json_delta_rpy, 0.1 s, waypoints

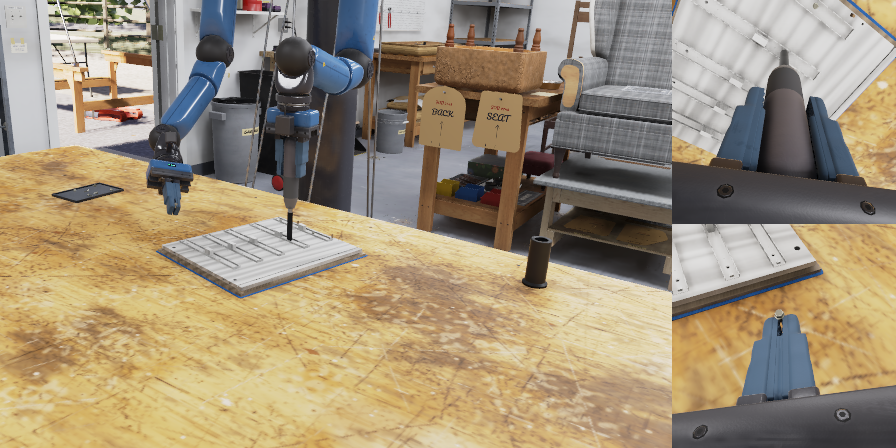R 504 27 814, 52 69 -50, 85 -49 21, 2. L 421 286 930, 0 0 -100, -20 98 0, 31. Base. Camera 1426 1058 1244, -79 -52 -32, -56 83 5

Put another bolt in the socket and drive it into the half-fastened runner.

{"right": {"position": {"x": 0.4, "y": -0.2, "z": -0.6}, "rotation": {"roll": 0.0, "pitch": 0.0, "yaw": 0.2}, "grip": 0.00}, "left": {"position": {"x": -0.1, "y": -0.8, "z": 12.5}, "rotation": {"roll": -0.1, "pitch": -0.1, "yaw": 0.8}, "grip": 0.00}, "base": {"forward": 0.3, "left": -0.2, "turn_left": 0.0}}
